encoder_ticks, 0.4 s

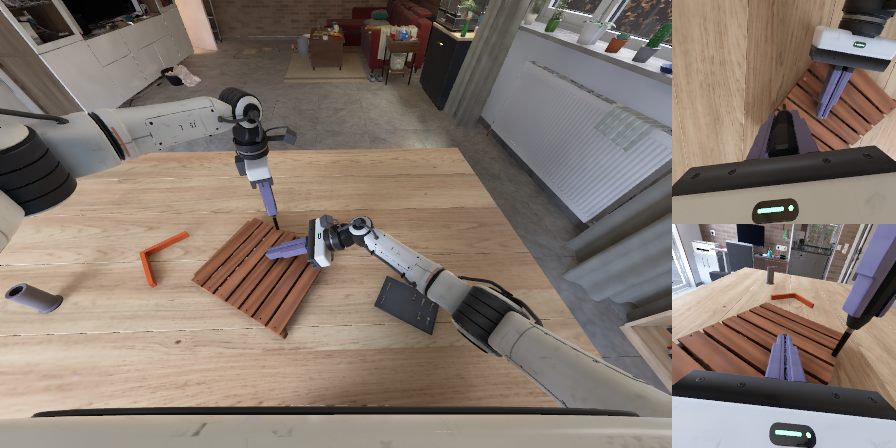R joints 40 3 -55 53 -73 51 -88, 485 176 54, -3 94 -34, 100 3 0, 2. L joints 90 24 -99 63 -86 82 -32, 582 178 141, -1 0 -100, -95 -32 0, 29. Torso joints 378. Base. Head 0 50. Camera 146 0 583, 64 0 -77, 0 -100 0
2507,2086,1422,2655,1222,2632,1049,2,3073,2322,920,2770,1071,2983,1681,29,378,0,0,2048,2047,2617

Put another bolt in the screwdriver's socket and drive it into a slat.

2505,2072,1427,2622,1228,2637,1022,0,3068,2322,918,2768,1068,2976,1679,0,378,0,0,2048,2047,2618
